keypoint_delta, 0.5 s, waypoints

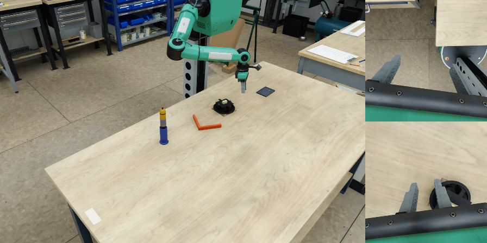R 368 832 1475, 15 99 -8, -32 -3 -95, 31. L 775 553 2151, 0 100 0, -85 0 -53, 92. Base. Camera 960, 0 59 81, 100 0 0

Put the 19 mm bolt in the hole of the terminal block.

R538506533533485524582484529 L500500500 B500500500
